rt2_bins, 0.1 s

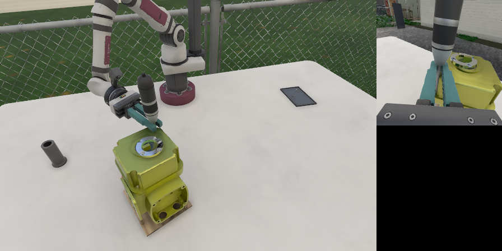R 437 -129 206, 79 59 -15, 59 -80 -2, 10. Camera 866 -125 561, -74 15 -65, 22 97 -4

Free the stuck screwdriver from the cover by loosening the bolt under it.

0 128 128 127 128 128 131 255
